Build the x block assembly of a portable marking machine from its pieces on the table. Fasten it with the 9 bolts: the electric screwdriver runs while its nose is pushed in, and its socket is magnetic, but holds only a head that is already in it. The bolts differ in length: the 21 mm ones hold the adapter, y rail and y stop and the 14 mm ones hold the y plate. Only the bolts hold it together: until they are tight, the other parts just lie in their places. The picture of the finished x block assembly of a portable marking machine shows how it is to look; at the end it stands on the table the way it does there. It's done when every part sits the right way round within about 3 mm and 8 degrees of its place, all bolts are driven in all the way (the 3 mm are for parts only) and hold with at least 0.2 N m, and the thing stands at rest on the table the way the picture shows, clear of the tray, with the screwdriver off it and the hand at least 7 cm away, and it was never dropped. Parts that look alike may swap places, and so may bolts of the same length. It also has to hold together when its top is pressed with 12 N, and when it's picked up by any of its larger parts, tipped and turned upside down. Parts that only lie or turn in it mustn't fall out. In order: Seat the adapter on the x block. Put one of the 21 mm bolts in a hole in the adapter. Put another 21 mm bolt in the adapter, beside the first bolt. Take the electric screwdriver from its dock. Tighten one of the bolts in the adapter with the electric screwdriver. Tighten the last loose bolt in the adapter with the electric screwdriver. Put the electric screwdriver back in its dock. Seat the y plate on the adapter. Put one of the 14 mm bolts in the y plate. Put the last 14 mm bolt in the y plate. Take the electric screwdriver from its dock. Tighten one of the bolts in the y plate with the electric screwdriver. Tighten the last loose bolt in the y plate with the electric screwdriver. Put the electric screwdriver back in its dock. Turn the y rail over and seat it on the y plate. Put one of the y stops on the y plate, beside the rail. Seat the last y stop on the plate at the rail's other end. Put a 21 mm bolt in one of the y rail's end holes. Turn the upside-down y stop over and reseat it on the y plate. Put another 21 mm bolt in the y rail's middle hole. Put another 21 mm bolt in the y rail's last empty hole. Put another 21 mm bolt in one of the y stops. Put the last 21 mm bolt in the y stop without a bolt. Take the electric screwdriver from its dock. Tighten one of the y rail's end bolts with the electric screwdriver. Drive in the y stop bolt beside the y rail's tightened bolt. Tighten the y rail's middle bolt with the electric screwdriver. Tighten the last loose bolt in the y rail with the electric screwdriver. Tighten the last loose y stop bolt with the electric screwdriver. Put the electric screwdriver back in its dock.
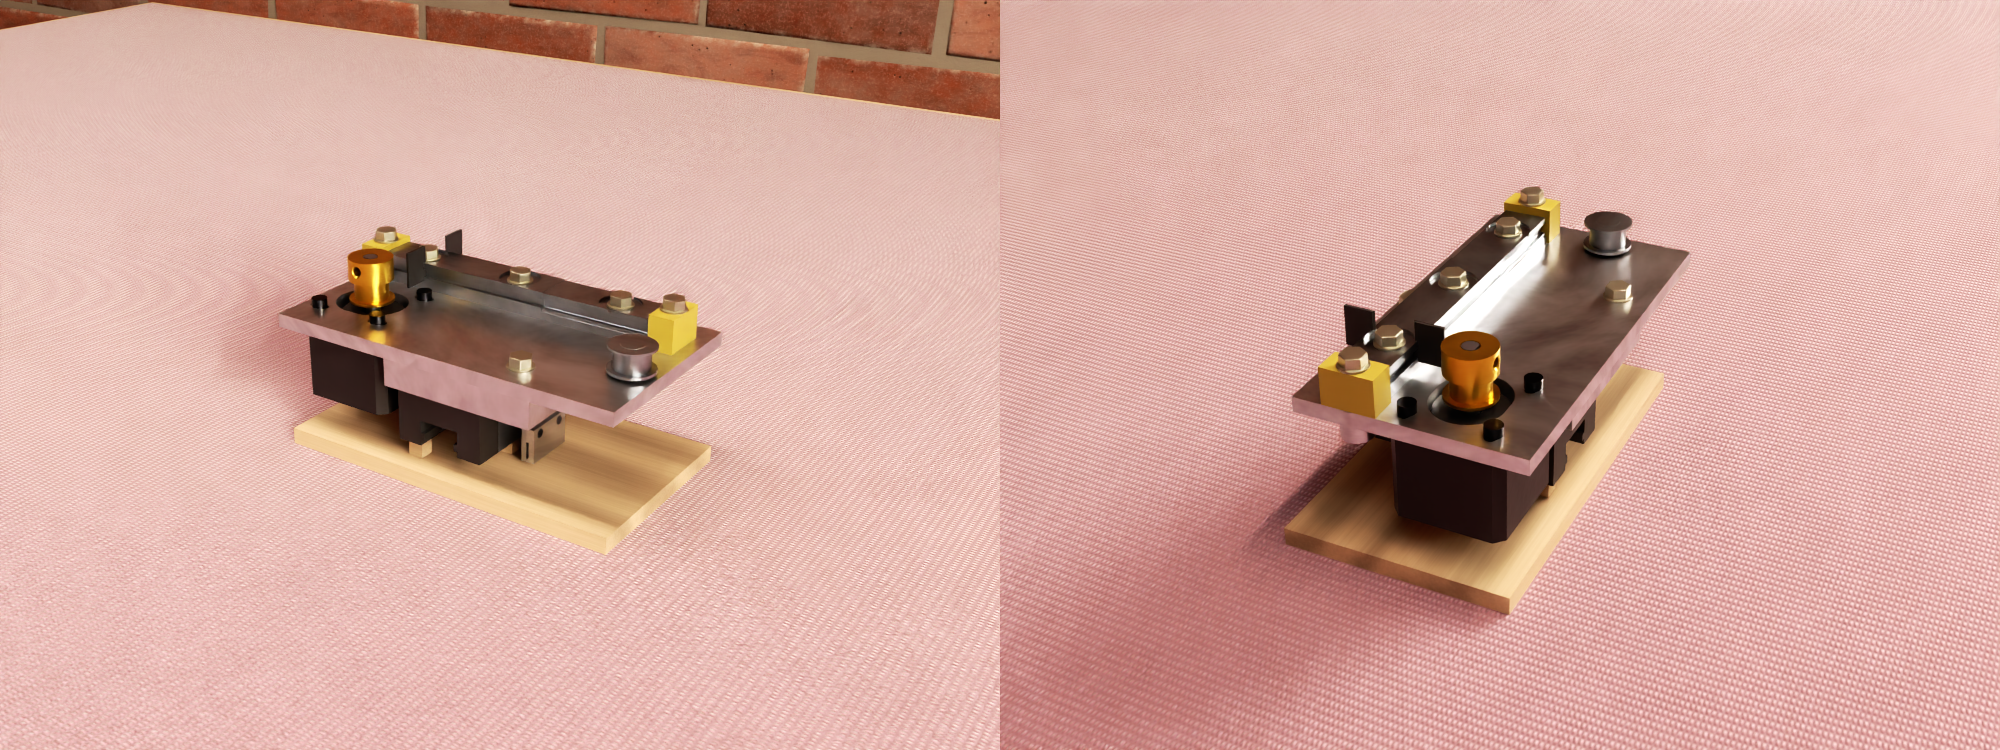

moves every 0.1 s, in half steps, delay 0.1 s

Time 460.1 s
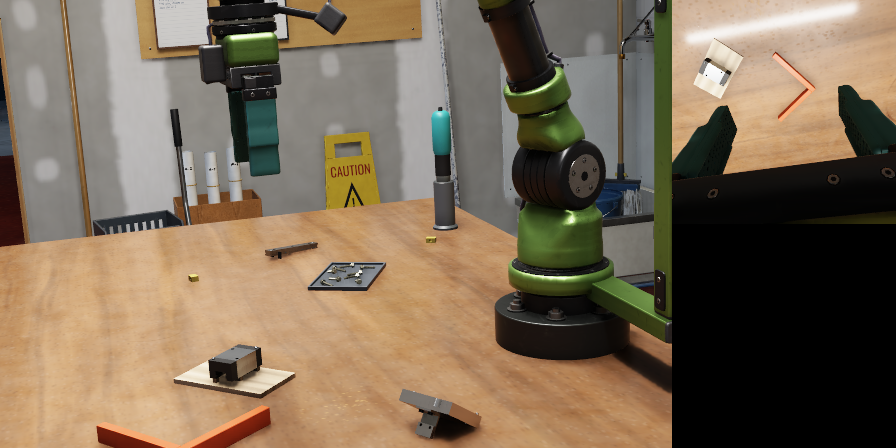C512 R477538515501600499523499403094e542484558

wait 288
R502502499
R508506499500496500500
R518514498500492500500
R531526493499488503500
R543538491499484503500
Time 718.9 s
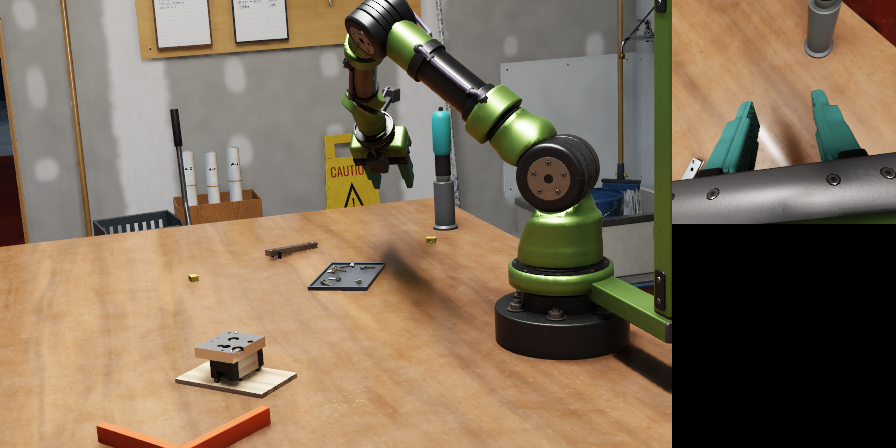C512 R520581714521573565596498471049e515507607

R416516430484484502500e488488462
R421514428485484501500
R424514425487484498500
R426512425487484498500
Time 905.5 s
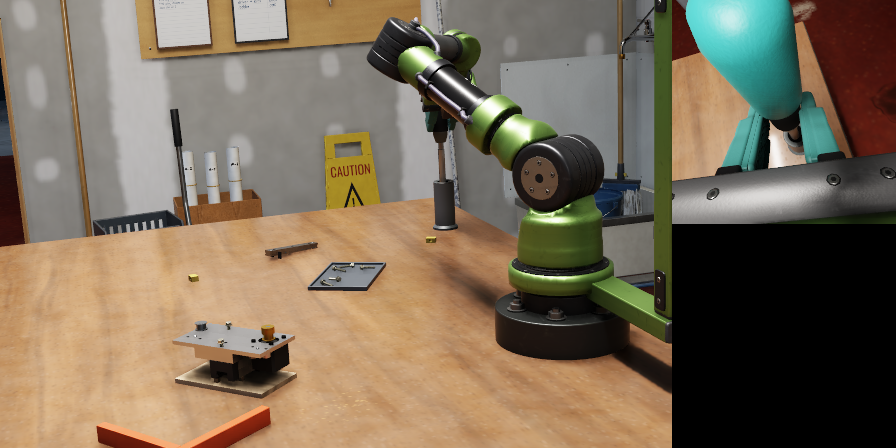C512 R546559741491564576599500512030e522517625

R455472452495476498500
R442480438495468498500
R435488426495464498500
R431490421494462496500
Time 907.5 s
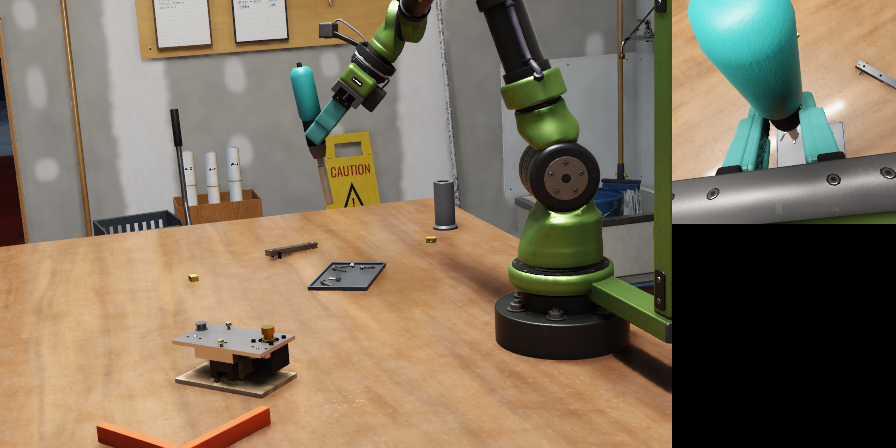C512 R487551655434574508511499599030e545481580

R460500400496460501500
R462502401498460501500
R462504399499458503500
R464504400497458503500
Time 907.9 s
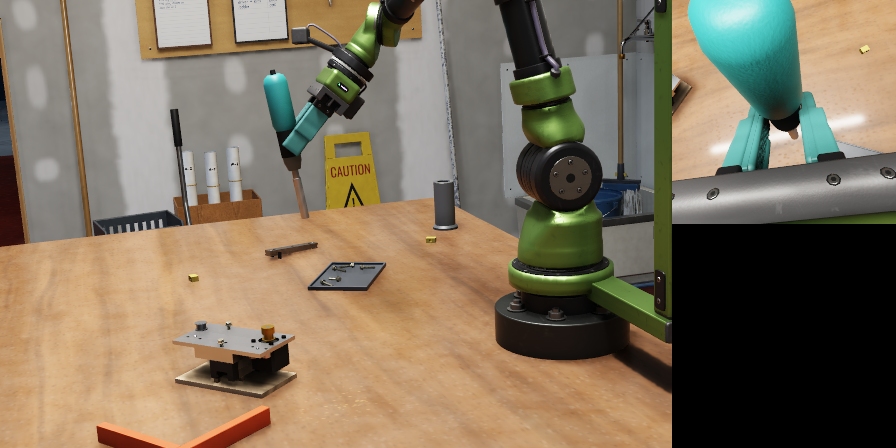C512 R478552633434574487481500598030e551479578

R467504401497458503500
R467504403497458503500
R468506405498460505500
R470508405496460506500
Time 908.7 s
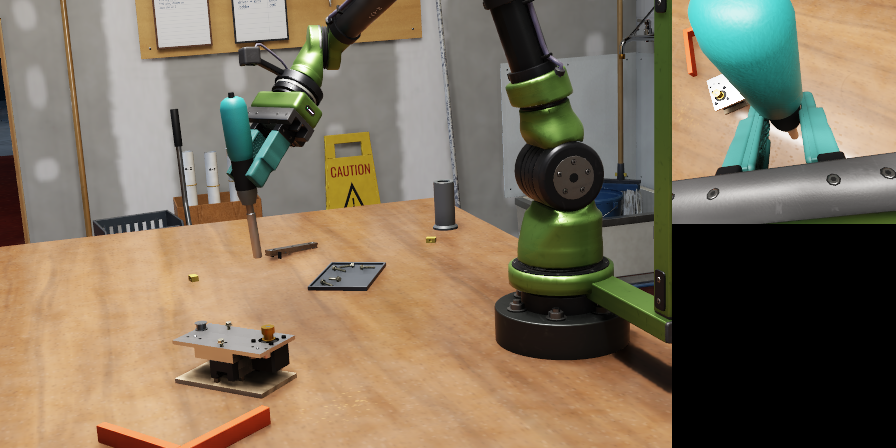C512 R465555591451570448428501569030e545481574

R482514409496460506500e459514481
R483518417494464506500
R484522427493470505500
R489524446497478503500
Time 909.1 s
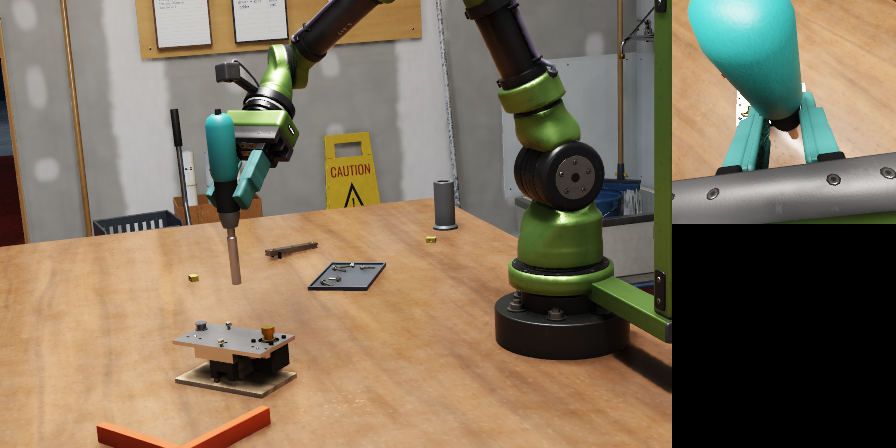C512 R461559572466566433411499545030e537484571

R493524464499484503500
R496520482
R498512494498498501500
R500506500
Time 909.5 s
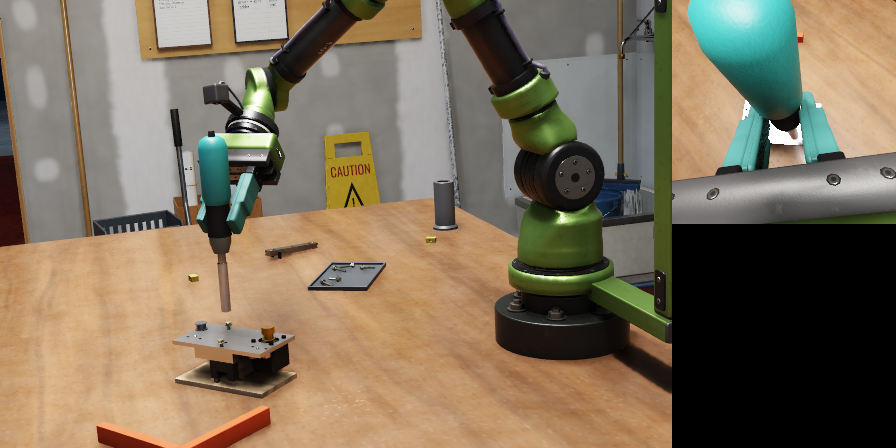C512 R460564563473565429406498534030e531486569

hold
hold
hold
hold
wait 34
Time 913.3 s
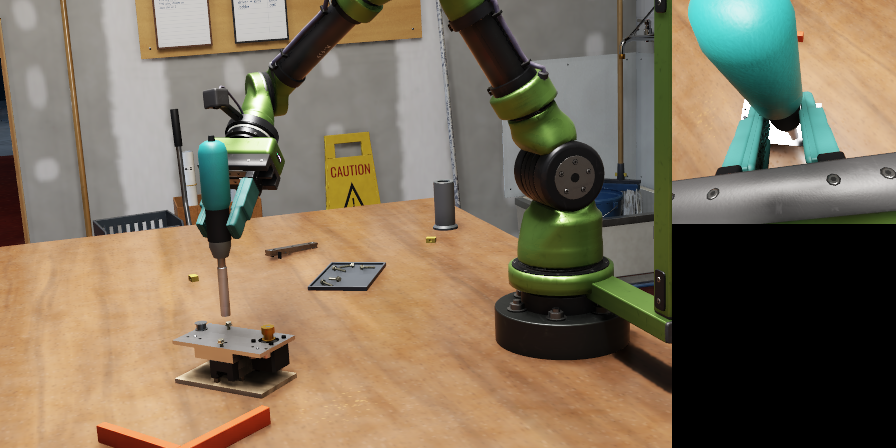C512 R460565563473564428406498534030e531487569

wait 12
R502502499
R502510499
R502514499
R501514502
R501512502
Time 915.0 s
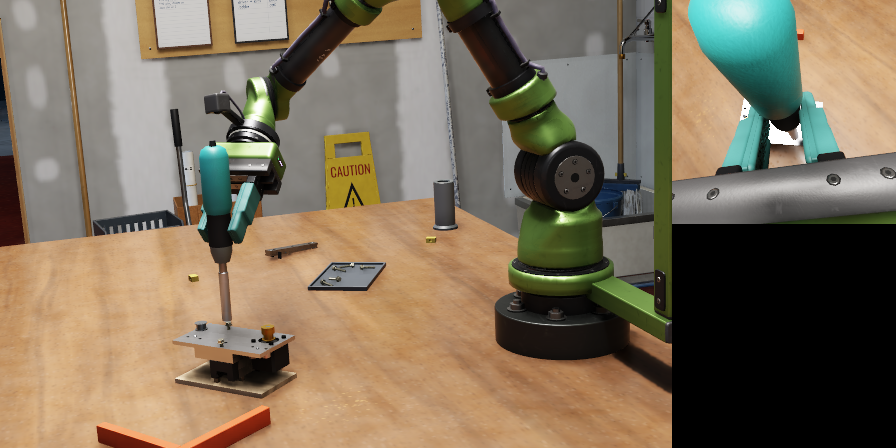C512 R460567563473564428406498534030e530487569

R501516502
R503516501
hold
R504512501
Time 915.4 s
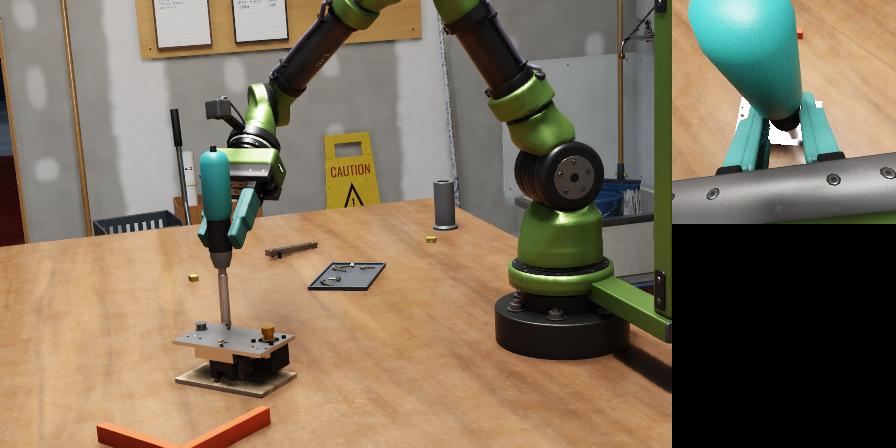C512 R460568564472564428406498534030e529488569

R504512499
hold
hold
R502512499
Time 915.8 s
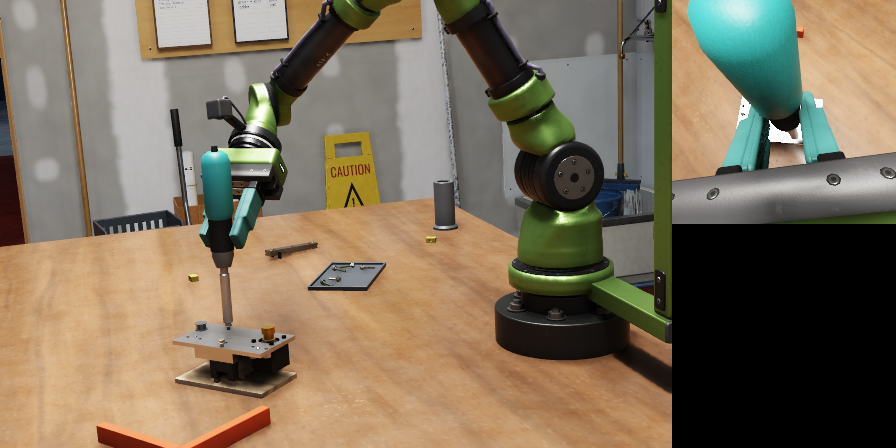C512 R460568564473564428406499534030e529488569

R503514501
hold
R503512501
hold
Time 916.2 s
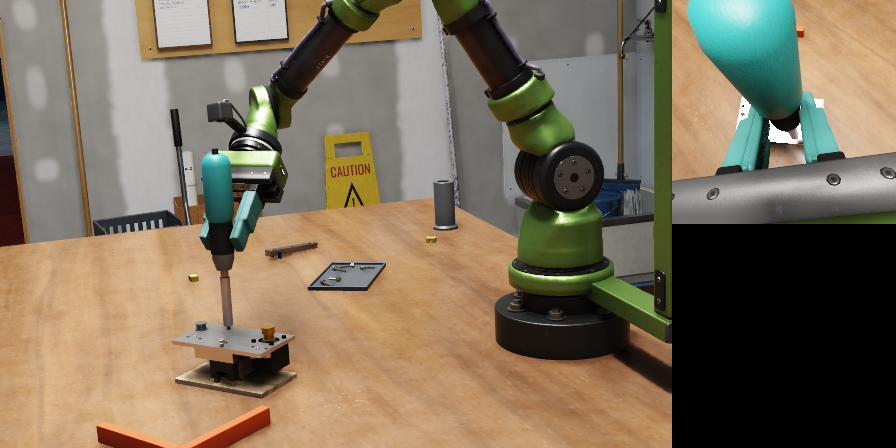C512 R460569564473564428406498534030e528488569

R502512499
hold
R502514499
hold
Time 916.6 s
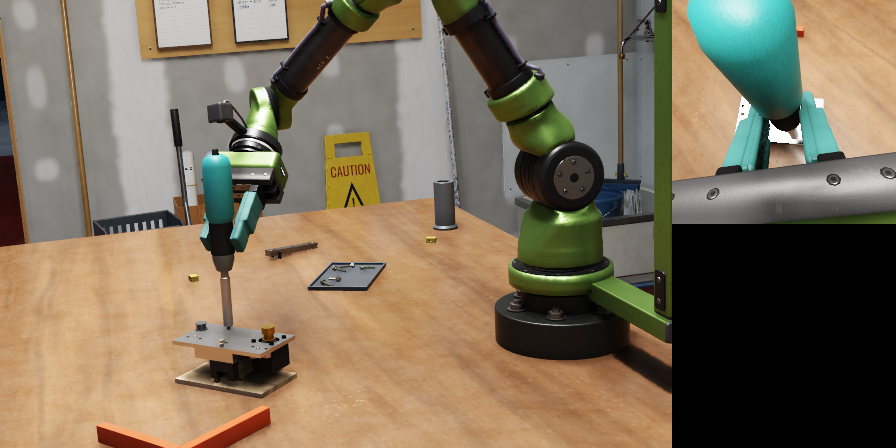C512 R460569564473563428406498534030e528488569

hold
hold
R502514499
hold
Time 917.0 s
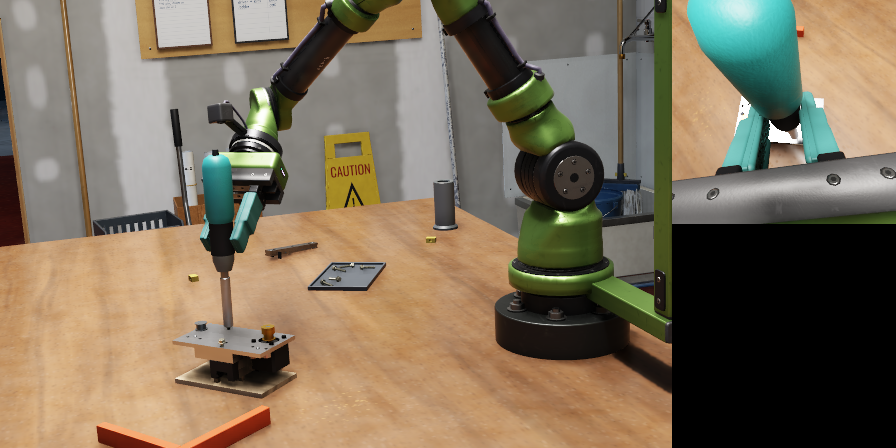C512 R460570564473563428406498534030e528488569

hold
R502514499
hold
hold
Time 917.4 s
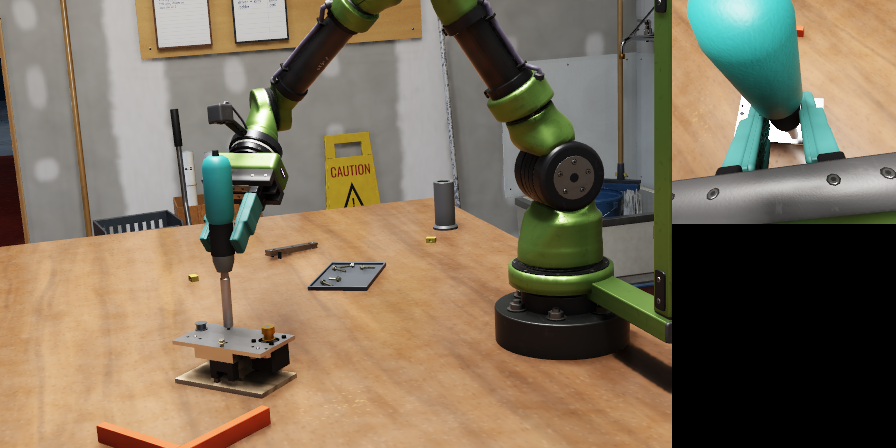C512 R460570564473563428406498534030e528488569

R502514499
hold
hold
R502514499
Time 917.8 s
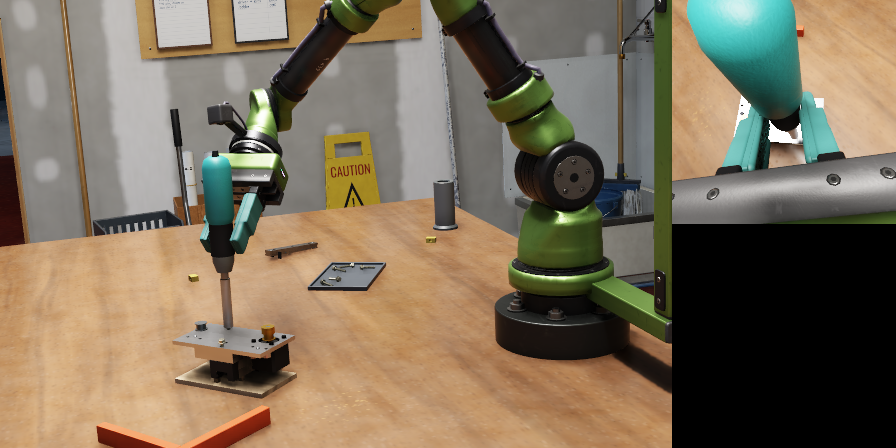C512 R460570564473563428406498534030e528488569

hold
hold
R502514499502500499500
hold
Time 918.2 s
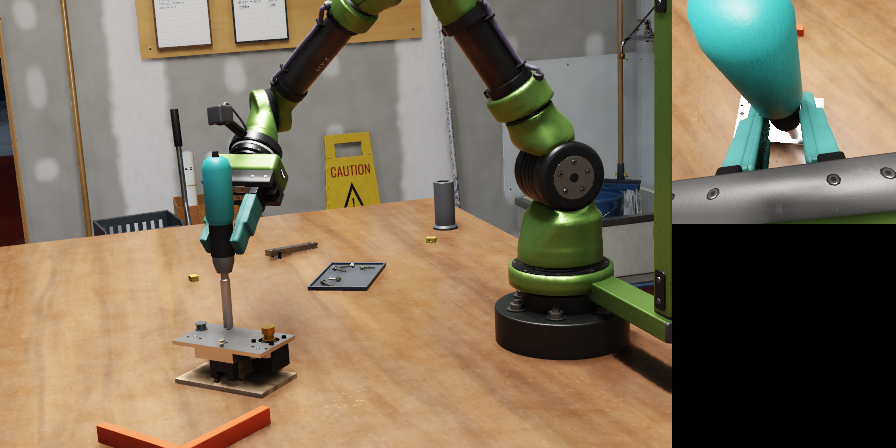C512 R460570564473563428406499534030e528488569

hold
hold
R502514499
hold
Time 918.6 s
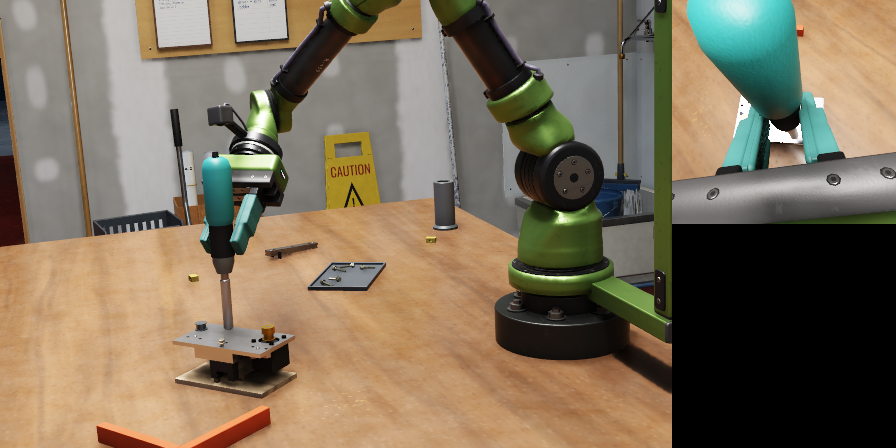C512 R460570564473563427406499534030e527488569

hold
hold
R502514499
hold
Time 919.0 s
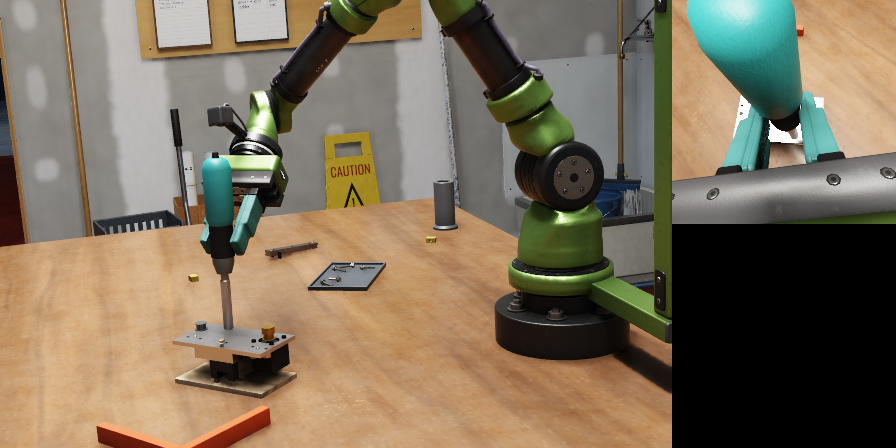C512 R460570564473563427406499534030e527488569

R502514499
hold
hold
hold
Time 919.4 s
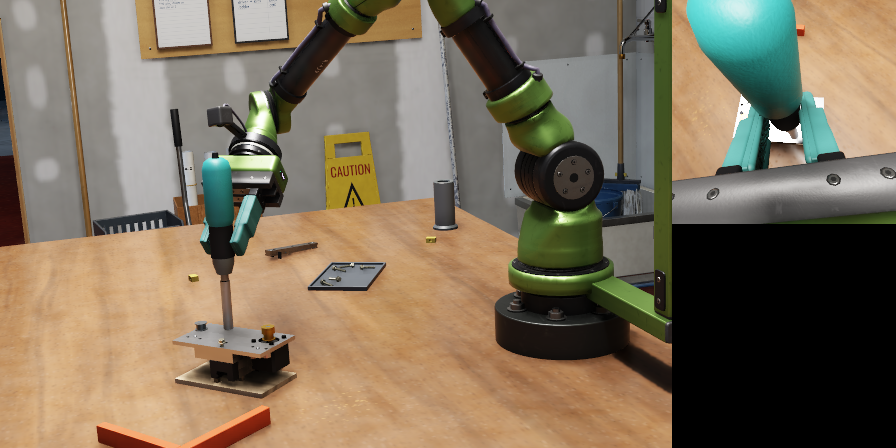C512 R460571564473563427406499533030e527489569

hold
Re519490553
hold
hold
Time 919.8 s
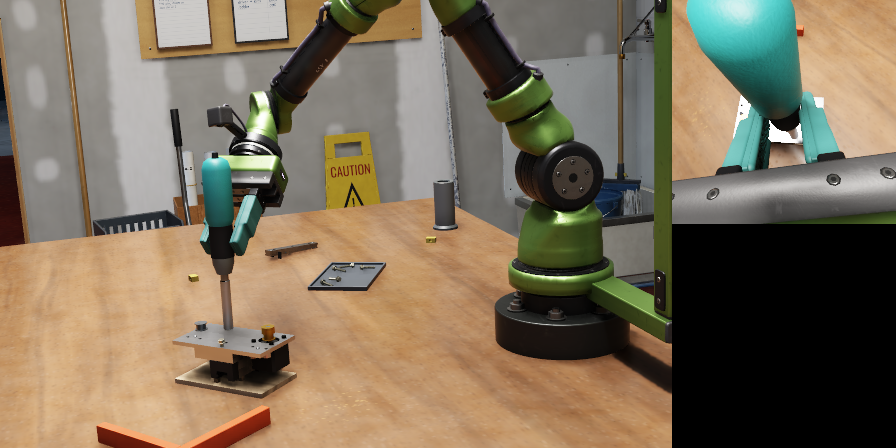C512 R460571564473563427406499534030e528488573

hold
hold
hold
hold
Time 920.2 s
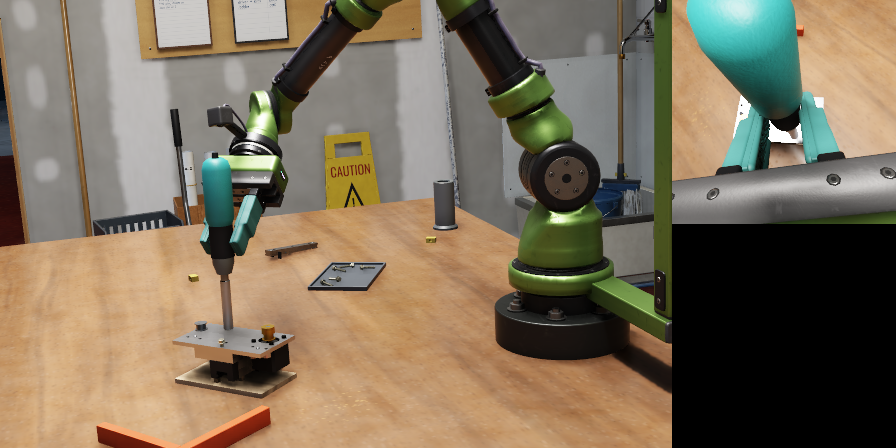C512 R460571564473563427406499534030e530487576

R499498498
R494474496
R494468494
R495474493
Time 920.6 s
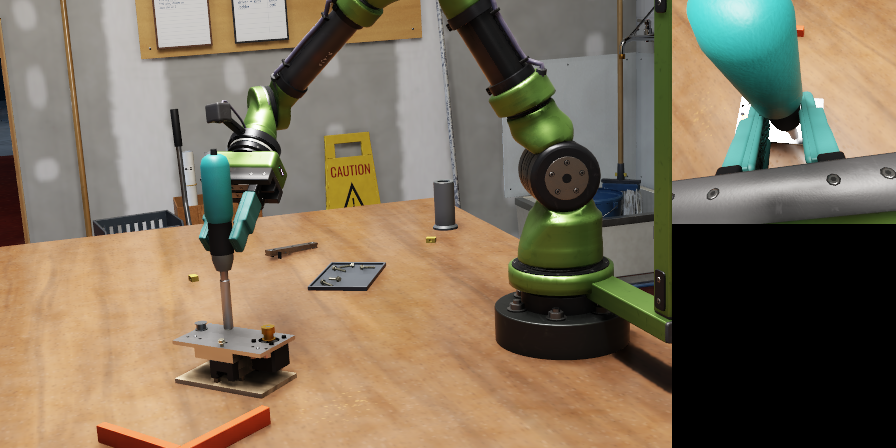C512 R460569563474564428406499534030e531486575

R500490487
R500496477
R500498466497500499500
R500498458
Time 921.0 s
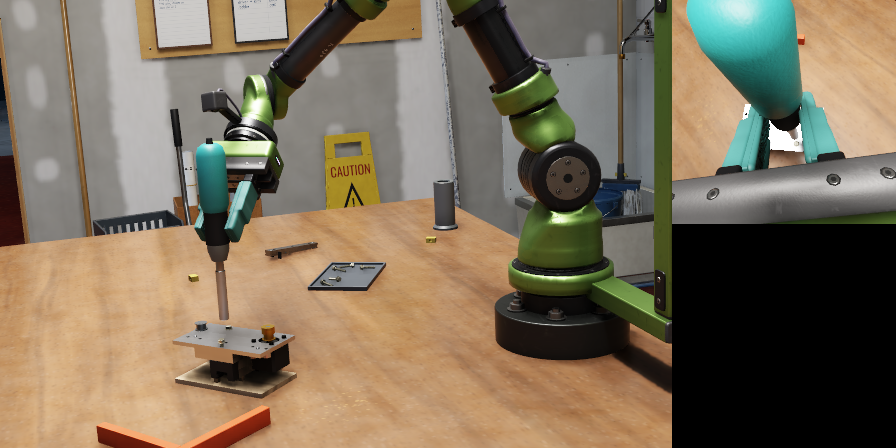C512 R459566560473564428406499534030e533485574

R500498453
R501498455498500501500
R500498464
R499500475
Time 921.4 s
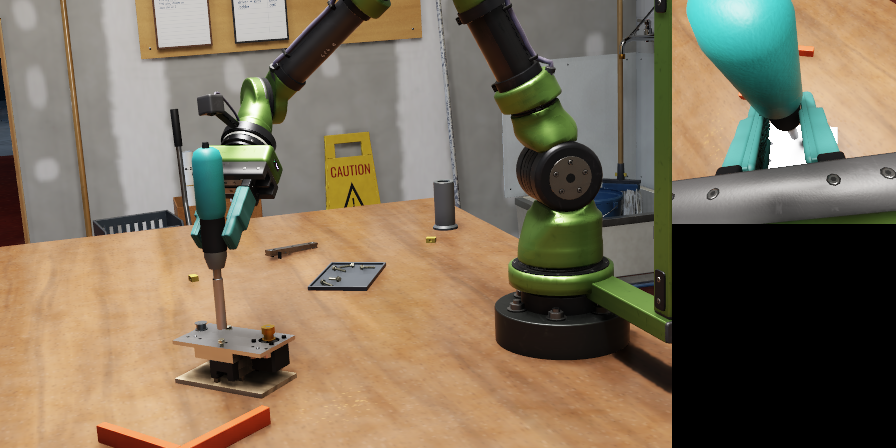C512 R459566551473563427406500534030e535484572

R502500487
hold
hold
hold
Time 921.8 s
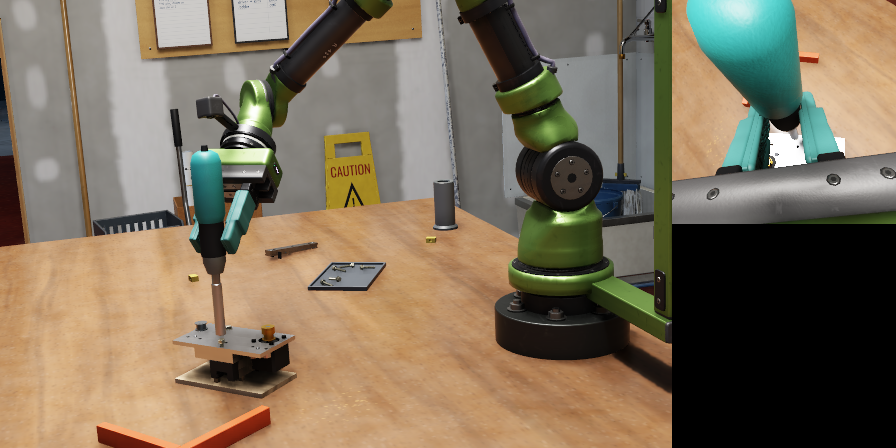C512 R459566547473563427406500534030e536484571

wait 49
R500502500
R497508499
R499514498
R500514500
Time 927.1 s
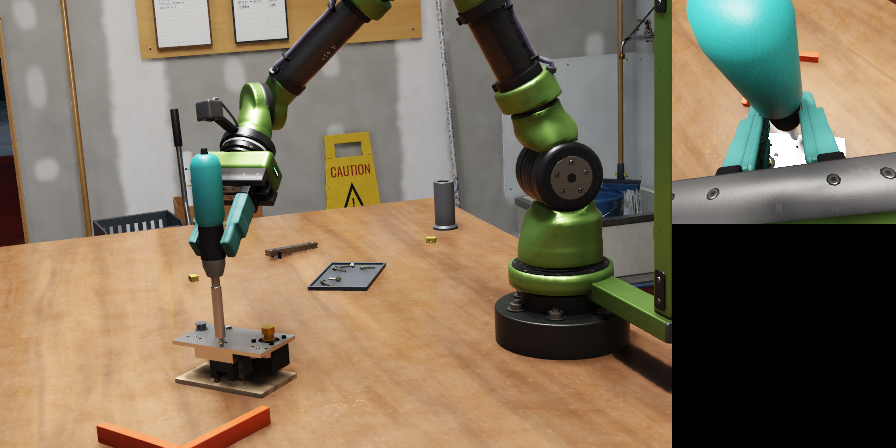C512 R459567547473563427406500534030e535485571

R501514502
R503516501
hold
R504510501
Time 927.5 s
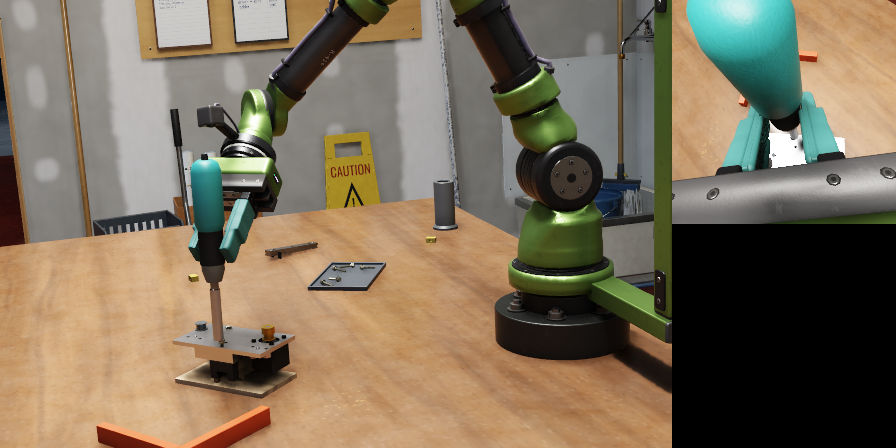C512 R459568548472562427406498535030e534485571

R506510500501498496500
R506512498
hold
R505514496
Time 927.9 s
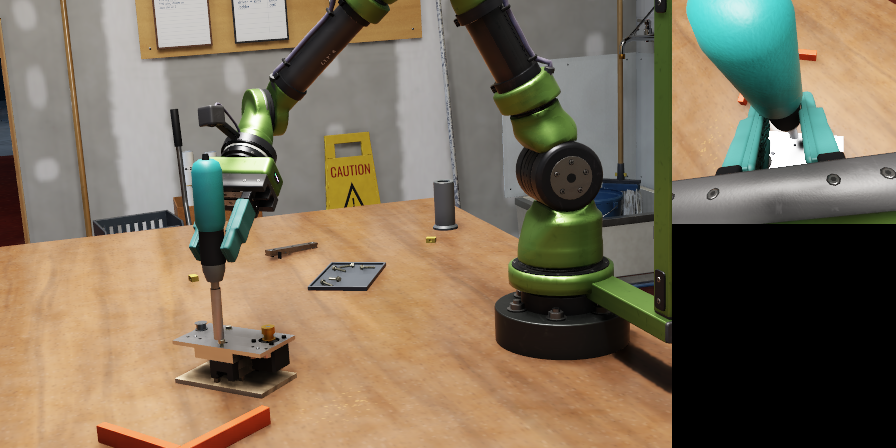C512 R459568548473563427406499534030e534485571

hold
hold
hold
hold
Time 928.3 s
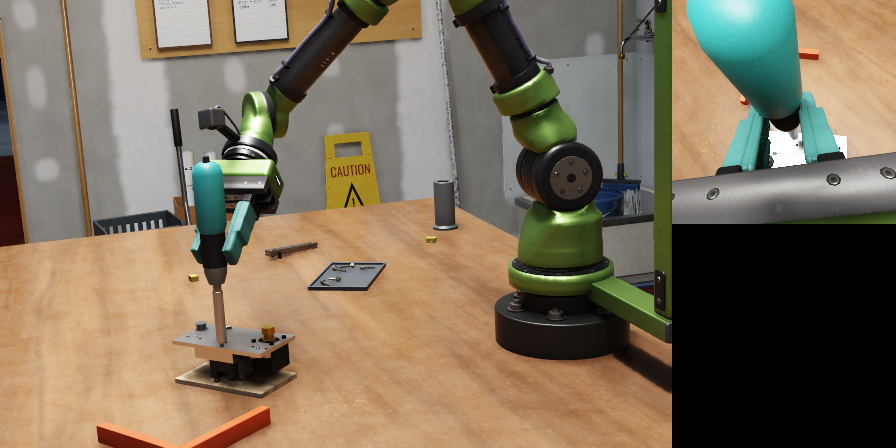C512 R459569548473562427406500534030e533485571

R502510499
R502512499
R502512499
R502512499
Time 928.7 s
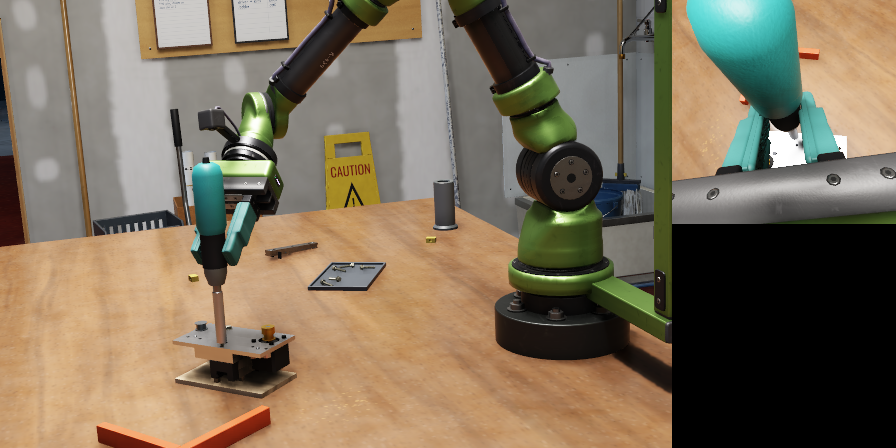C512 R459569548473562427406500534030e533485571

R502514499
hold
hold
hold
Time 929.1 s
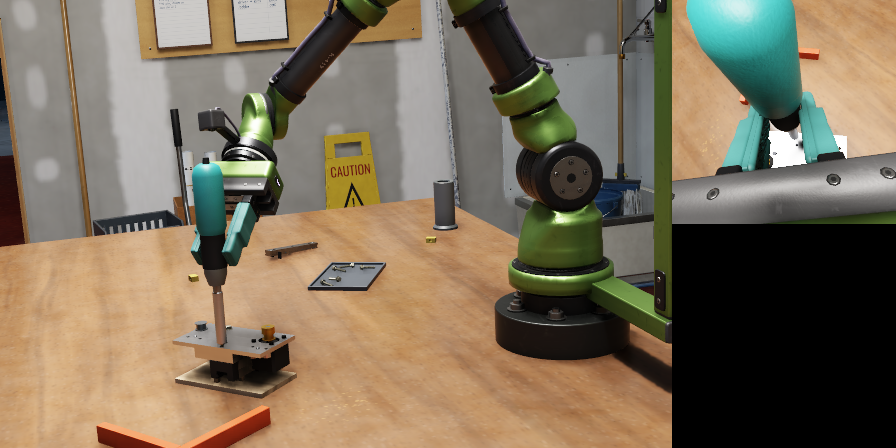C512 R459570548473562426406500534030e533485571

hold
R502514499
hold
hold
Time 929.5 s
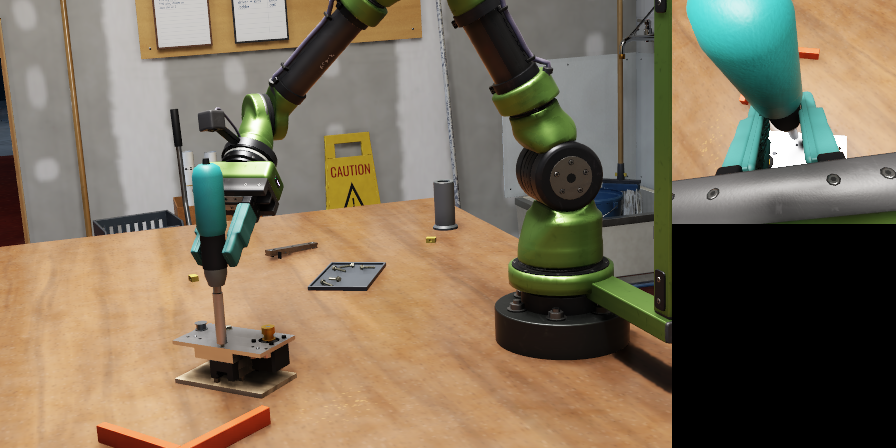C512 R459570548473562426406500534030e533486571

hold
R502514499
hold
hold
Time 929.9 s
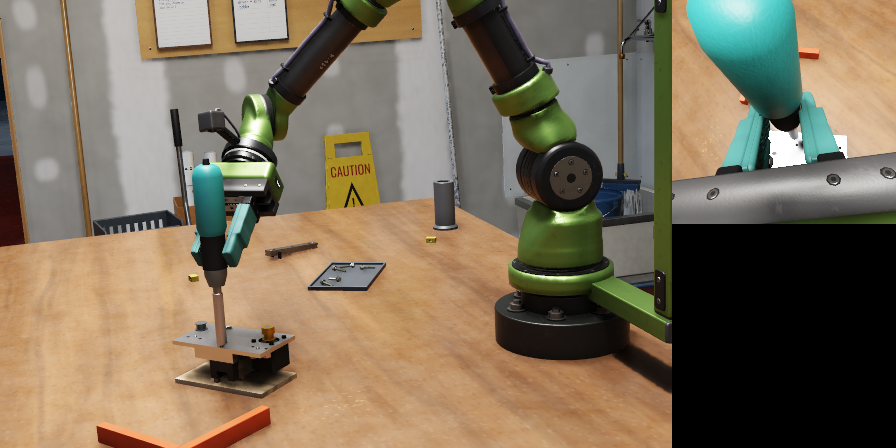C512 R459570548473562426406500534030e533486571

hold
R502514499
hold
hold
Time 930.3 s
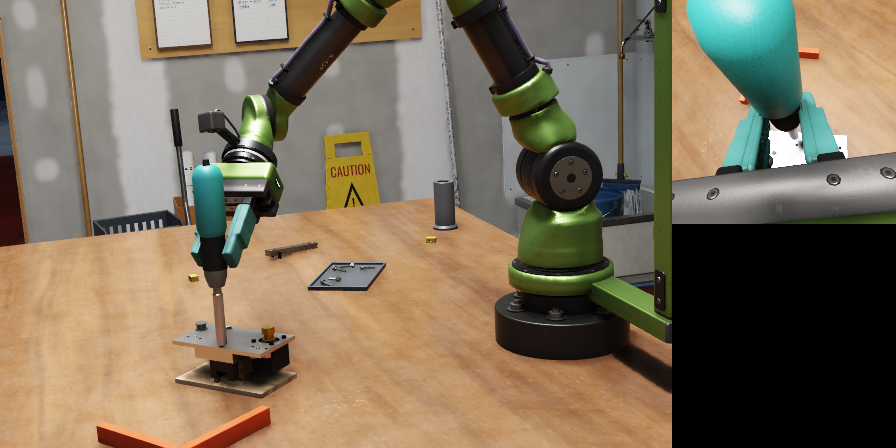C512 R459570548473562426406500534030e532486571

hold
R502514499
hold
hold
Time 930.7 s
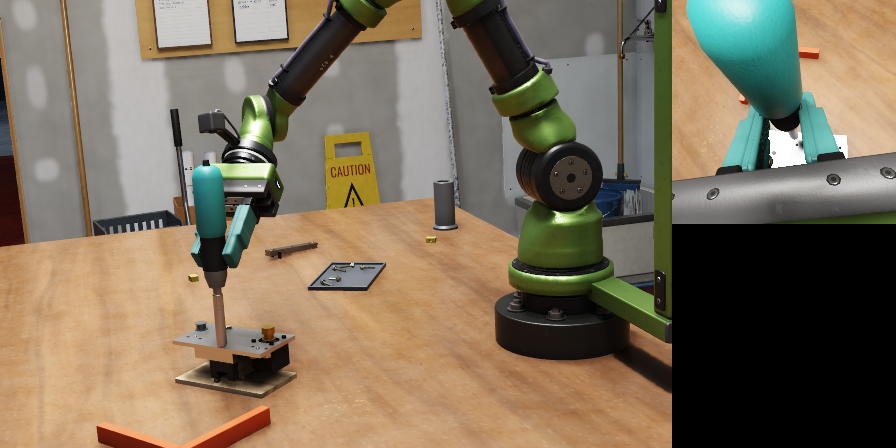C512 R459570548473562426406500534030e532486571

hold
hold
R502514499
hold
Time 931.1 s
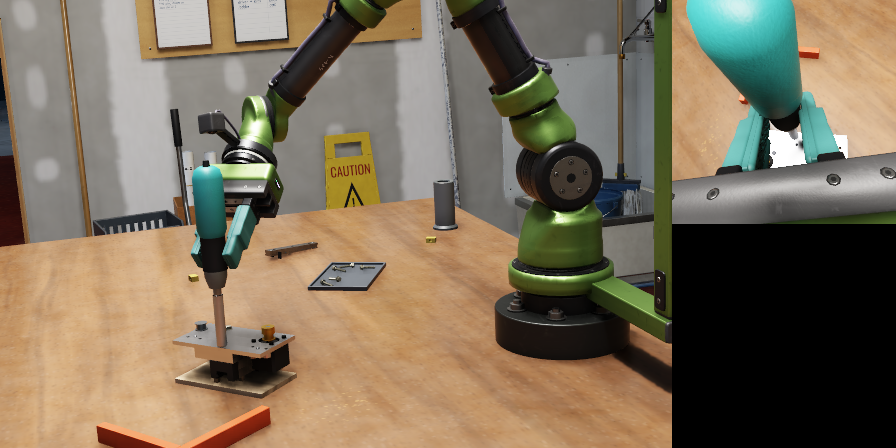C512 R459570548473562426406500534030e532486571

hold
hold
hold
hold
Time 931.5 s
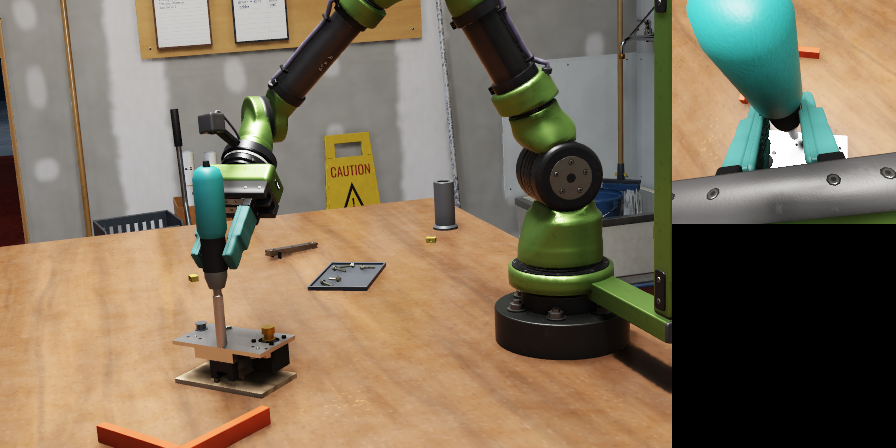C512 R459571548474562426406500533030e532486571

Re500500519
hold
hold
hold
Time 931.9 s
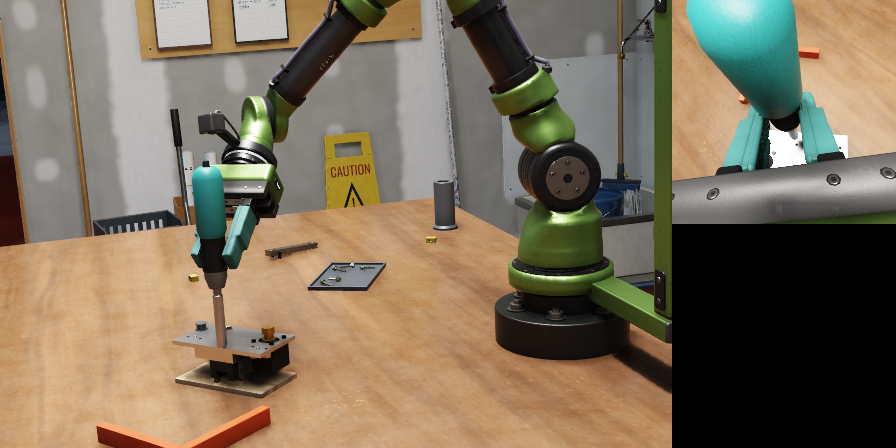C512 R459571548473562426406500534030e533486574

hold
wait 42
R499496496
R495472493
R494462494
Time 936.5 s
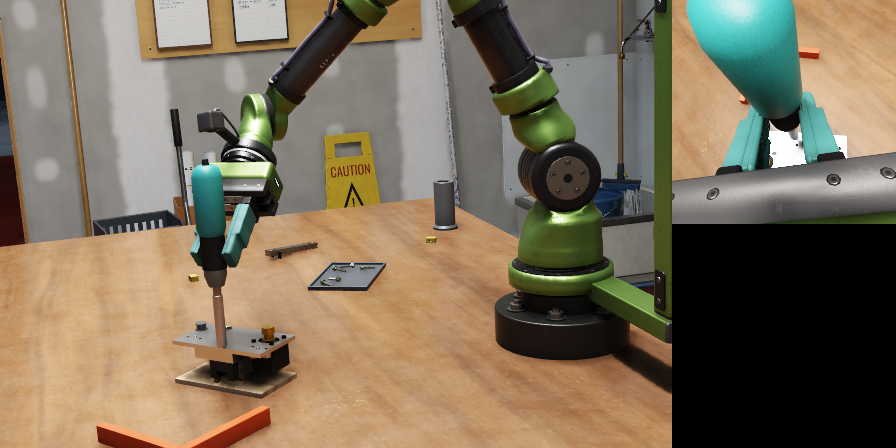C512 R459569548474563427406500534030e533485574

R495464498
R499470509500504500500
R501466521500508500500
R506464540501516497500
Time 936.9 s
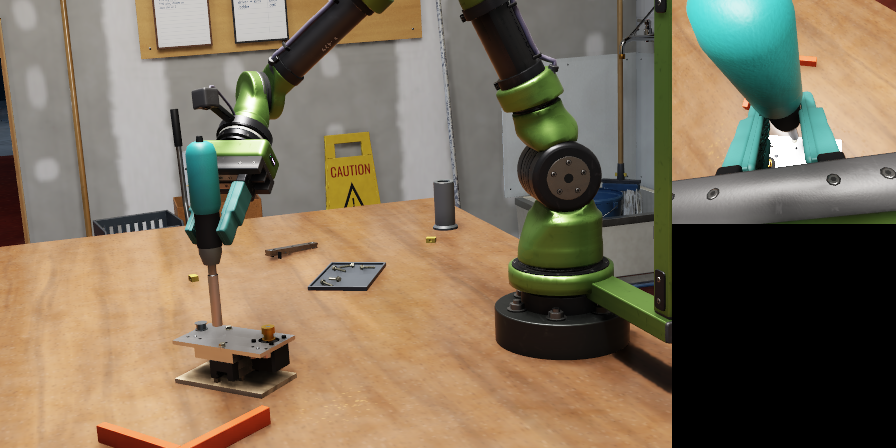C512 R458562548472563428407500536030e537484573

R511464560501524497500
R513470578503532497500
R515478595503538497500
R517482600503540497500
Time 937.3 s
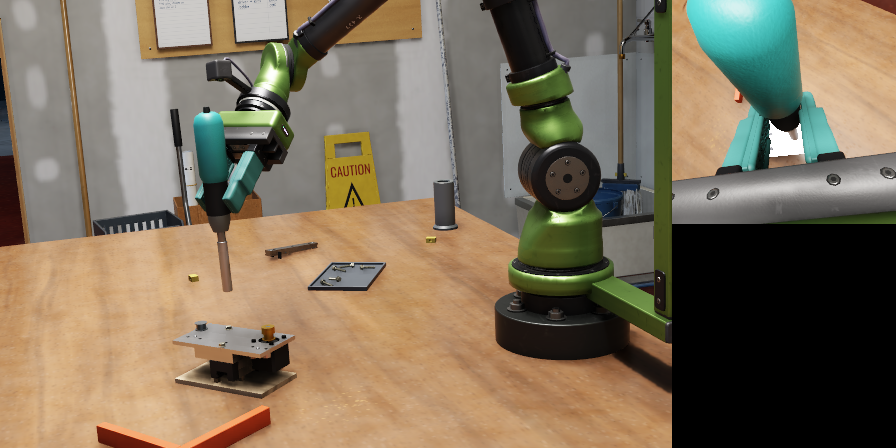C512 R461556562461565435415501553030e546481575

R517486600503540497500
R519488600503540497500
R521488605503540497500
R523488606503540497500
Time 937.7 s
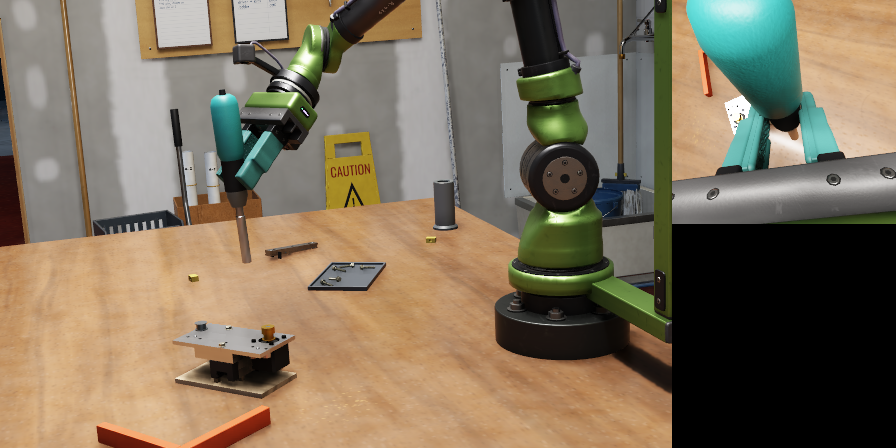C512 R464553584445568451435502576030e555479577

R525490606503540497500
R527490605501538497500
R529492604501538497500
R532492601501540497500
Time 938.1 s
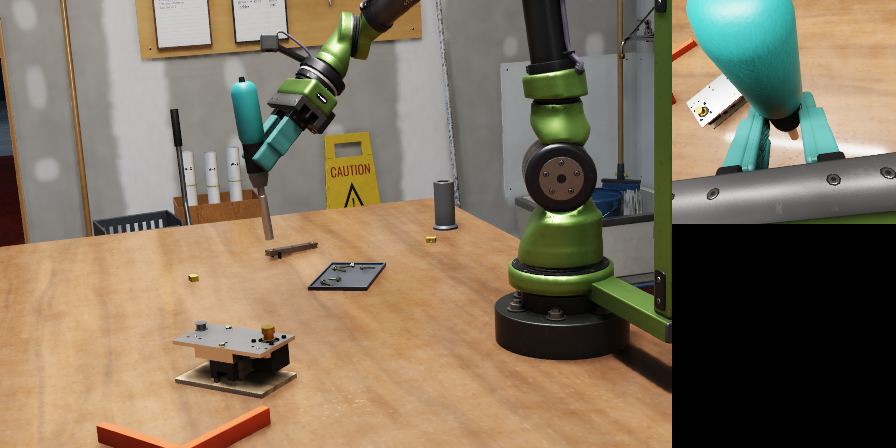C512 R470551606435570469459502591030e561478578

R534494600501540497500
R536496600502538499500
R536496600502538499500
R538496599502538499500
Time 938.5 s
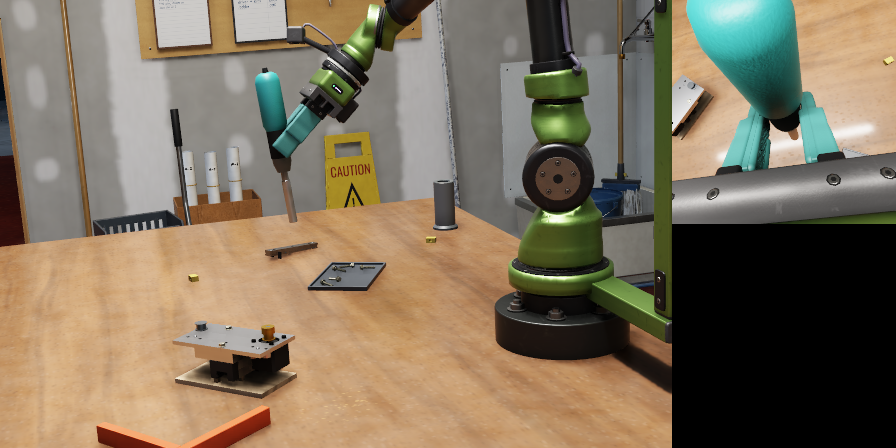C512 R477550628430571489487502599030e563478579

R542494598502538499500
R543494597502538499500
R544498599502538499500
R544500599502538499500
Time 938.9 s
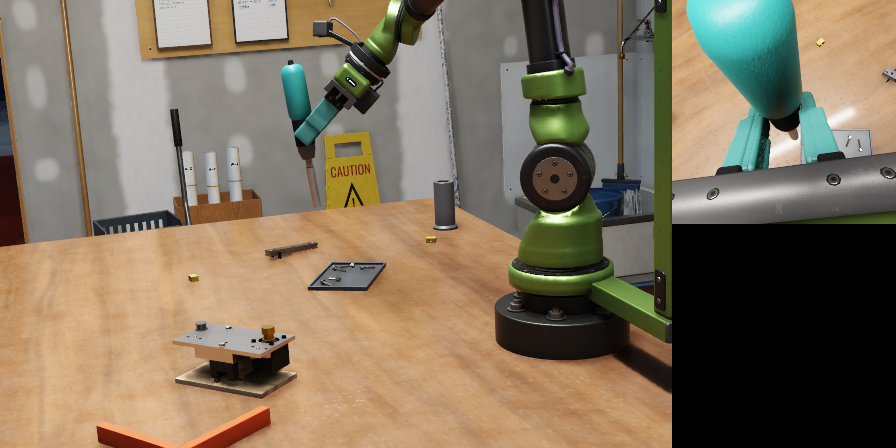C512 R486549649431571510515501599030e561478580

R549496599503538501500
R550496597503538501500
R550498597503536501500
R551500594503536501500
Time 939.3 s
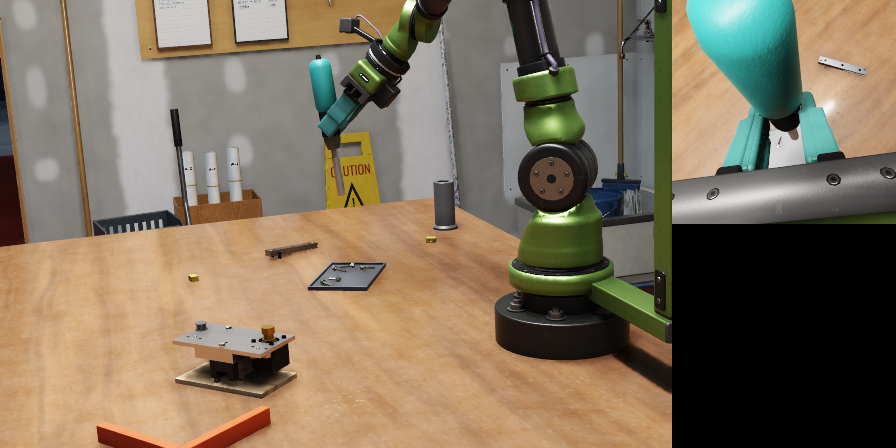C512 R496549670436571529542500591030e555479584

R555500593503538501500
R557500594503538503500
R559502598503538503500
R558502596503536503500
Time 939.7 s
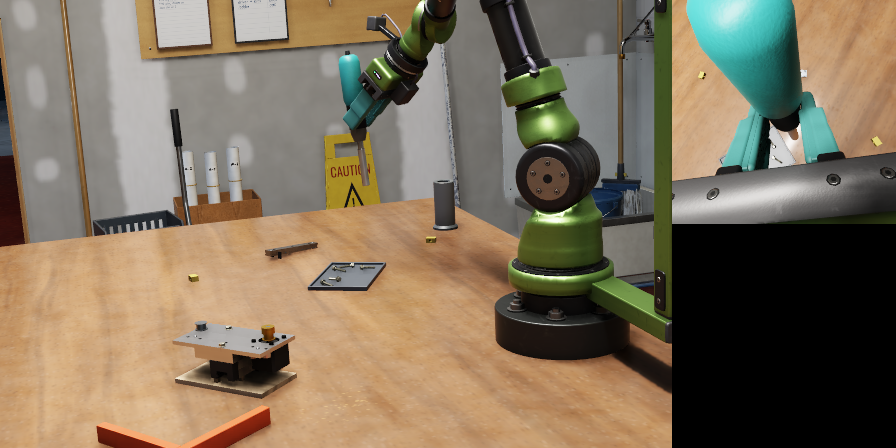C512 R508550691446570546565500576030e548482590

R560500591503536503500
R563500588505538502500
R563502586505538502500
R565504585505538502500
